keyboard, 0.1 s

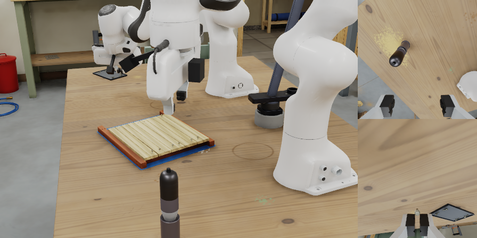R -254 533 1753, 7 94 32, -97 -1 23, 6. L -10 296 771, 0 100 0, 31 0 95, 60. Camera 625, -1 40 92, 100 2 0

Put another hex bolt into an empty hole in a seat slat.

R> d10 s20 k3 q3 x6
